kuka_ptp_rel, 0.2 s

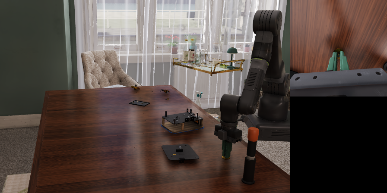R joints -60 50 93 0 37 21, 355 377 788, 0 0 -100, -62 78 0, 7. Torso joints 435. Base. Camera 621 1679 1403, 6 -96 -27, -100 -7 1

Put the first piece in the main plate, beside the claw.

GRIP(0.0)
